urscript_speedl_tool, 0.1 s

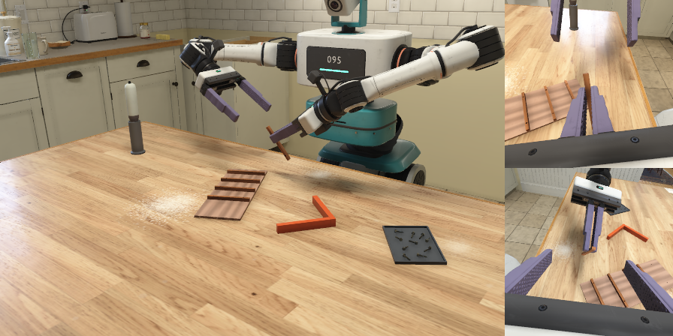R -16 338 1347, 65 52 -56, -65 0 -76, 126. L 53 395 1285, -65 52 55, 55 -18 82, 9. Base. Camera 1275, -1 35 94, 100 3 0

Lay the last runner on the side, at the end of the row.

speedl(in_tool([0.000, 0.000, 0.000, 0.00, 0.00, 0.00]), a=5) # right
rq_move(5) # right
speedl(in_tool([0.007, -0.014, -0.001, 0.00, 0.02, -1.85]), a=5) # left
rq_move(243) # left
set_base([0.000, 0.000, 0.00])
